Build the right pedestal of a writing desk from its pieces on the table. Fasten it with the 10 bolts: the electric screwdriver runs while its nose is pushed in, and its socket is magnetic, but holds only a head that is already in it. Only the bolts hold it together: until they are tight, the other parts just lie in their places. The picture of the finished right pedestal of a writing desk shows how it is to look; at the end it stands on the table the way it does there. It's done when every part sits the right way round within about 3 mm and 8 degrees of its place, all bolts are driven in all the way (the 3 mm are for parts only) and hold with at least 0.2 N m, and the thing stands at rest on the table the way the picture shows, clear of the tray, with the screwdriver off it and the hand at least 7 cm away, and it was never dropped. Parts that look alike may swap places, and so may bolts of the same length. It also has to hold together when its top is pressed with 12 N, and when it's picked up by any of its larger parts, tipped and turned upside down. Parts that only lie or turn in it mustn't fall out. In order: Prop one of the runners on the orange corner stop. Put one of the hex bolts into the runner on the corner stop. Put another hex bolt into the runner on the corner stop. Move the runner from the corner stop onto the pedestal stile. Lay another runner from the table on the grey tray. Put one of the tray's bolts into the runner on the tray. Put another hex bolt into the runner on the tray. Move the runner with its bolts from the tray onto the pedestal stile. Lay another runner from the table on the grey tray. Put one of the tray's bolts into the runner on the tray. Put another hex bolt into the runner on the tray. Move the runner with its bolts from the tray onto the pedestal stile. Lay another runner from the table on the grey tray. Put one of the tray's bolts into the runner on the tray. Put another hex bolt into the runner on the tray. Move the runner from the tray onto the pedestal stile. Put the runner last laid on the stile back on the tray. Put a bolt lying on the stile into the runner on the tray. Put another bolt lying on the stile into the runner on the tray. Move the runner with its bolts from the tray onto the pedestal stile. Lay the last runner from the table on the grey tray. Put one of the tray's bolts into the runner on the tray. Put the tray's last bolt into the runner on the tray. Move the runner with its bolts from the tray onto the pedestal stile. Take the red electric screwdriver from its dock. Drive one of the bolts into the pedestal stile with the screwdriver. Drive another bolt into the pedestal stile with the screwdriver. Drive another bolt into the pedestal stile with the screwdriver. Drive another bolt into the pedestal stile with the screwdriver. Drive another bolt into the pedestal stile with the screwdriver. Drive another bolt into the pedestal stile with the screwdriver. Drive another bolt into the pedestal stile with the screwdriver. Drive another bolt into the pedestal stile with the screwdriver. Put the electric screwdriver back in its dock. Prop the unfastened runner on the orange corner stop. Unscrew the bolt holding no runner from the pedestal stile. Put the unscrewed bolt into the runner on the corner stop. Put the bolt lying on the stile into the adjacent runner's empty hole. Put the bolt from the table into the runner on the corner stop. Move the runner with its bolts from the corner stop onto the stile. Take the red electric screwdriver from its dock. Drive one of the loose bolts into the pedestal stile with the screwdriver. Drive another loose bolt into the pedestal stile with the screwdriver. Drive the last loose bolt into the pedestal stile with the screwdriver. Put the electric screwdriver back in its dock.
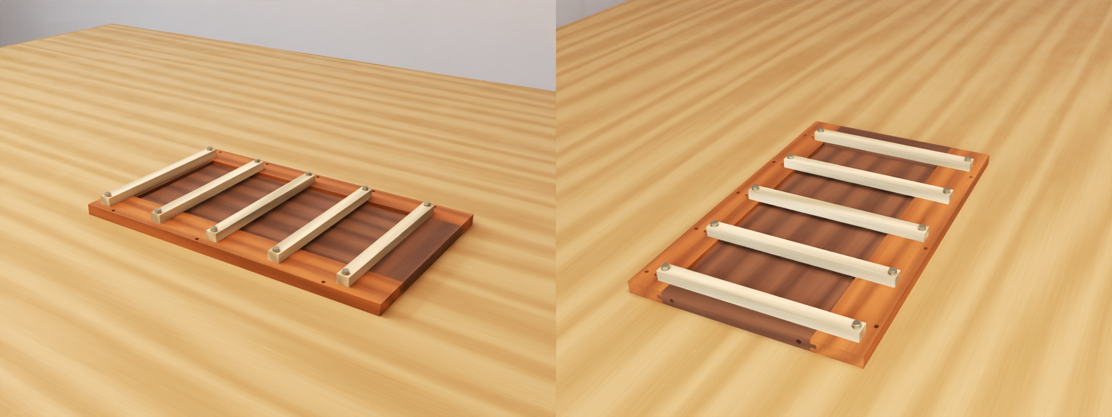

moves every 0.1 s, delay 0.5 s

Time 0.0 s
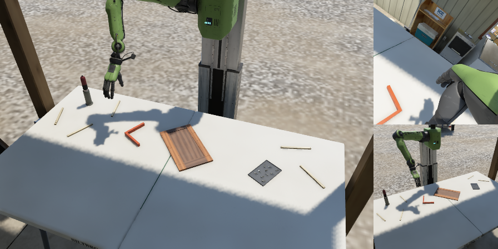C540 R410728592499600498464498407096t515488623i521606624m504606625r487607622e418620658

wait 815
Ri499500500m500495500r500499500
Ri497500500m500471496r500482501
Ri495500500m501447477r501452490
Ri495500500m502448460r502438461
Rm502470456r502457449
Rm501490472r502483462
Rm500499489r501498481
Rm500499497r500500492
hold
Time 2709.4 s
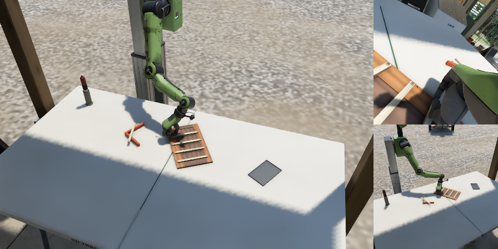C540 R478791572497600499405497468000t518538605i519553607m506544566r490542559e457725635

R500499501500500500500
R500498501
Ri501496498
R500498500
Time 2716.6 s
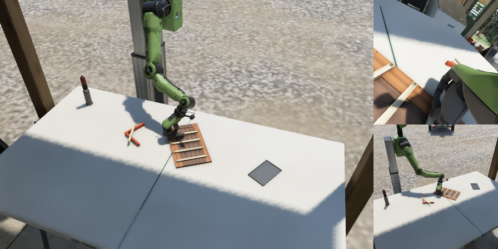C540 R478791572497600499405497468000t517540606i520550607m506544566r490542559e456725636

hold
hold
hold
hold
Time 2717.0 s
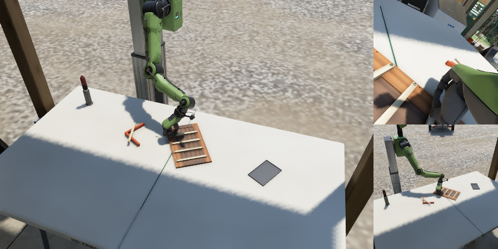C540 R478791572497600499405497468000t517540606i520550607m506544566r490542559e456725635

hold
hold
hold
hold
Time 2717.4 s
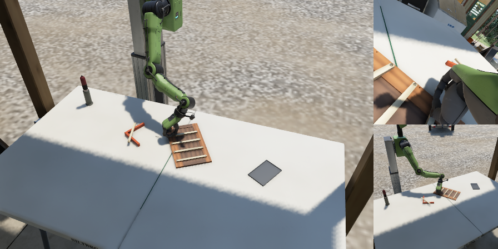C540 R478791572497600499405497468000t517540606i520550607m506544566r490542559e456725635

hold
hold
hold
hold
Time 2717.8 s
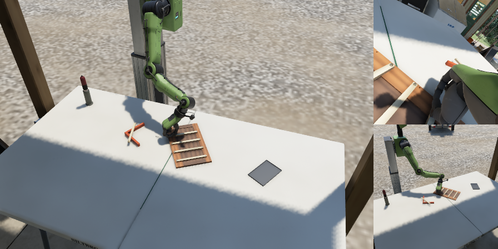C540 R478791572497600499405497468000t517540606i520550607m506544566r490542559e456725635

hold
Rt500500499i499500499m500500502r500499502
Rt500495500i499507500m500500506r500499505
Rt500493501i499511501m500500507r500499506
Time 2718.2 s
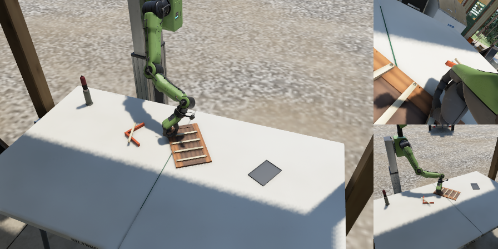C540 R478791572497600499405497468000t517540606i520550607m506544566r490542559e456725635

Rt500493501i498510501m500500502r500499505
Rt500496500m500500503
hold
hold
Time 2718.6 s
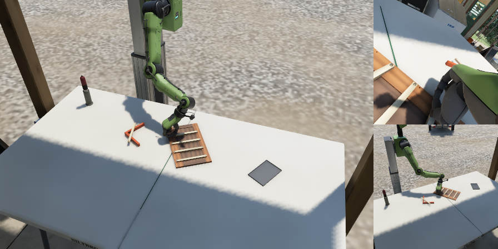C540 R478791572497600499405497468000t517540606i520550607m506544567r490541560e456725635

hold
hold
hold
R500498500
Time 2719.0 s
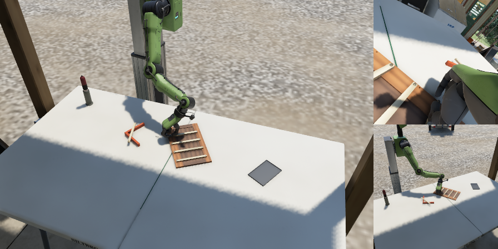C540 R478791572497600499405497468005t517533606i518561608m507543573r490540566e456725636

R500497500
R500495500500500501500
R500494501
R500495500
hold
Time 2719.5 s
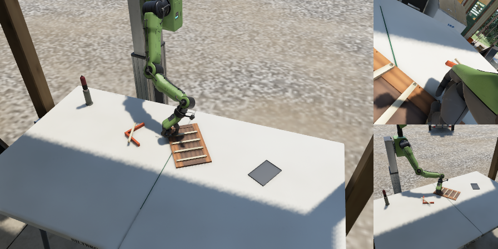C540 R478791572497600499405497468005t517533606i518562608m507543574r490540566e456725635

hold
hold
hold
hold
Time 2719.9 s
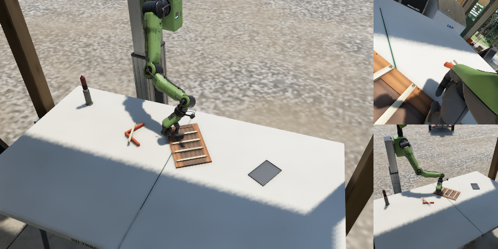C540 R478789572496600499405496468005t517533606i518562608m507543574r490540566e456725635

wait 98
R500500501
R499501503
R497503506
R498504505
R500505503
R500505501
R500505500
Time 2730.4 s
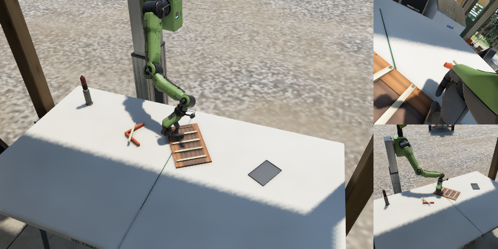C540 R478789572496600499405496468005t517533606i518562608m507543574r490540566e455725635

hold
hold
hold
hold
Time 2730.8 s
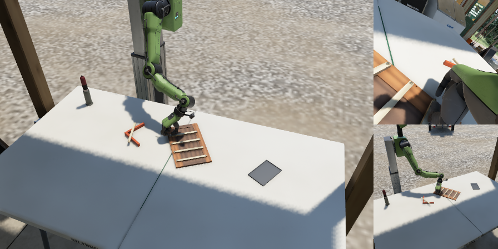C540 R478791574496600499405496468005t517533606i518562608m507543574r490540566e455726636

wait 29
Rt500505500i501495500
hold
Ri501495500
Ri500495500
Rt500496500i500495500
Rt500497499i500499499
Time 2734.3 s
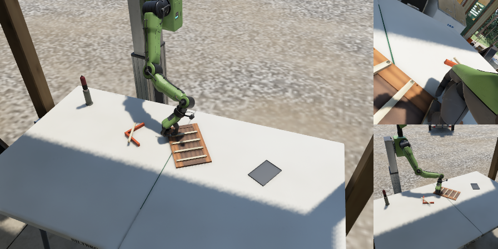C540 R478792574496600499405496468005t517533606i518562608m507543574r490540566e455726636

Rt501500498i501498497m500500498r500501498
Rm500500497r500500497
Rt500503500i500497499m500500497r500500497
Rm500500497r500500497
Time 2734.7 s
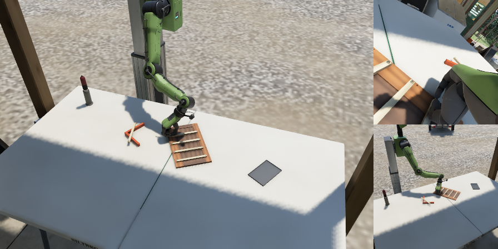C540 R478792574496600499405496468000t517537607i519556609m507543574r490540566e455726636

Rt500501500m500500497r500500497
Rm500500497r500500497
Rm500500497r500501498
hold
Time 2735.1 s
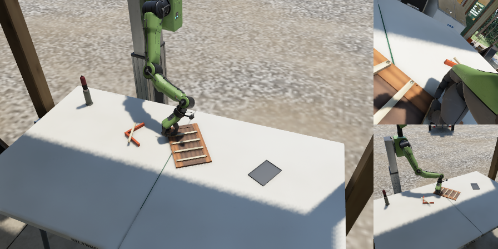C540 R477792573496600499405496468000t518536605i519555607m507544572r490540564e455726636

Rr500501499
Rt500502499i501497498r500501500
Rm500500501r500500501
Rm500500502r500499502
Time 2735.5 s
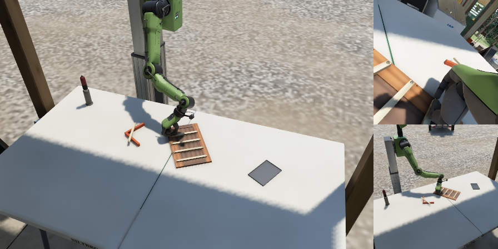C540 R477792573496600499405496468000t518536605i519554607m507544569r490540560e455726636

Ri500497499r500499502
hold
Rt500502499i500496499
Rt500502500
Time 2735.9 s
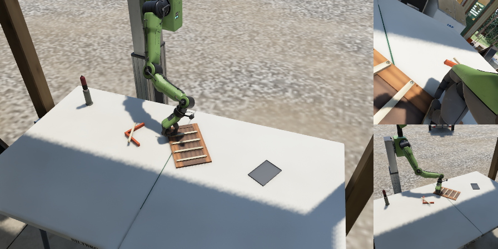C540 R477792573496600499405496468000t518537605i519554607m507544567r490542559e455726636

hold
hold
Rm500500501
Rt500502499
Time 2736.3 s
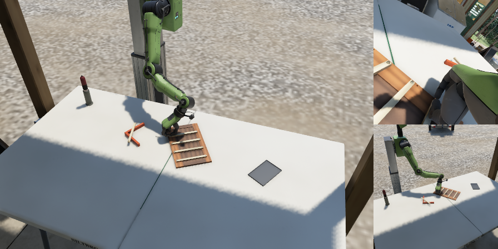C540 R478792573496600499405496468000t518537605i519554607m507544569r490541561e455726636

hold
hold
Ri501496499
hold
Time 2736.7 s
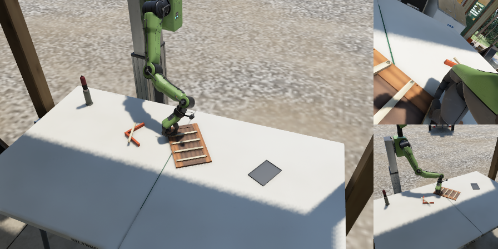C540 R478792573496600499405496468000t518538605i519553607m507544569r490541562e455726636

hold
Rt500503499
Ri500495498
hold
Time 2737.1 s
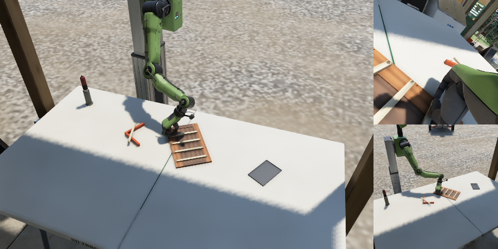C540 R478792573496600499405496468000t518538605i519553607m507543570r490541562e455726636

hold
hold
hold
Ri501495497m500500499
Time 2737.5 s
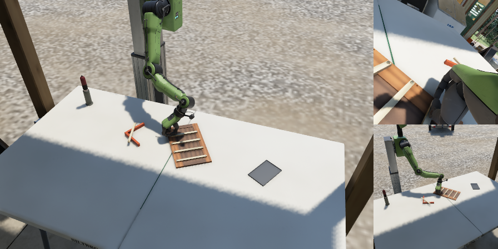C540 R478792573496600499405496468000t518538605i520553608m507544570r490541562e455726636

hold
hold
hold
Rt500504499i501494497r500500499
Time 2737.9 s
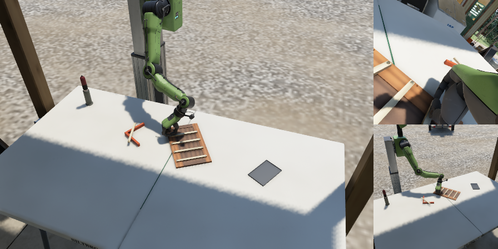C540 R478791573496600499405496468000t518538605i519553608m507544570r490541562e455726636

Rt501504499i502493496
Rt501505499i502493496m500500499
Rt501505498i501492495r500501499
Rt501506498i500491495m500500499
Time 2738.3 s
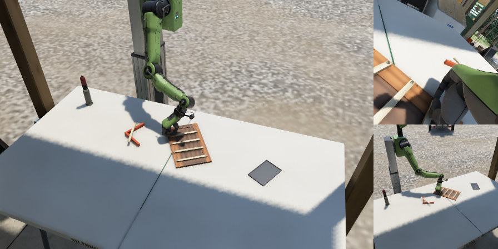C540 R478792573496600499405496468000t518538605i519553608m507544569r490541562e455726636

Rt501506497i500491494m500500499
Rt501508496i502491495m500501498r500500499
Rt501509495i502490495
Rt501510494i502490494r500500499
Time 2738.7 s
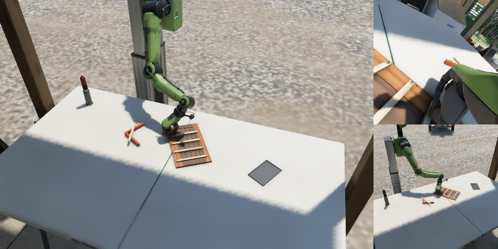C540 R478792574496600499405496468000t518539605i521553608m507544569r490541561e455726636

Rt501511494i502489493
Rm500500499r500501499
Rt501512493i502488492
Rm500500498r500501499
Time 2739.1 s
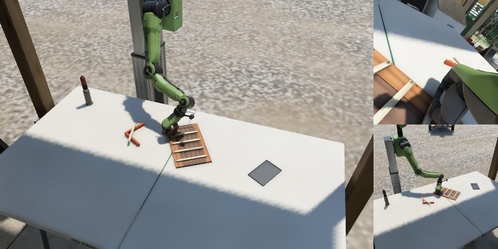C540 R477792573496600499405496468000t518539606i519552607m507544567r490542560e455726636

Rt501512493i502486491r500500499
Rt502513492i503486490r500500498
Rt502514492i503485490
Rm500500499
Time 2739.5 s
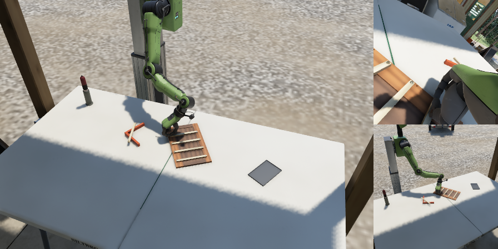C540 R478792573496600499405496468000t518540605i520552608m507545566r490542558e455726636

hold
hold
hold
Rt503514491
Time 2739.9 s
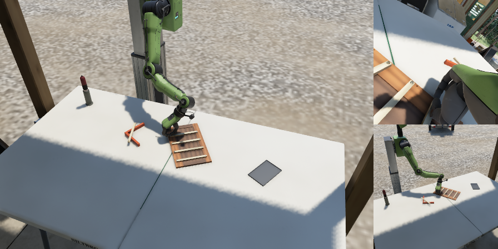C540 R478792573496600499405496468000t517540606i519552608m507545564r490543557e455726636

hold
hold
Rt501507497i502492494
Rt504511495i503488491
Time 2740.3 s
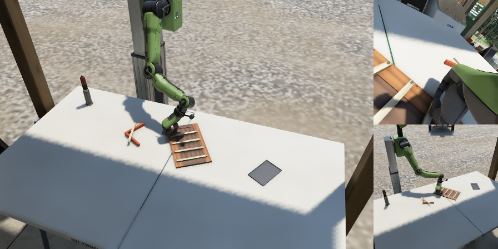C540 R478791573496600499405496468000t517540606i519552608m507545563r490543556e455726636

Rt506510496
hold
Ri503488491
Rt506509496
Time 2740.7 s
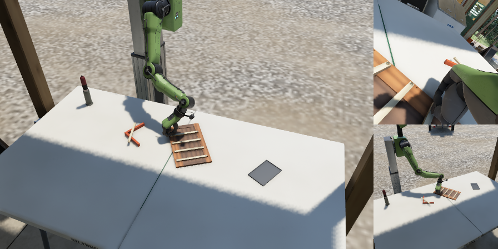C540 R478792573496600499405496468000t514546602i520547606m507545563r490543556e455726636

Rt504493505i499507503m499500501r500500501
Rm499500502r500499502
Rt504493506m500499506r500498505
Rm500499507r500498506
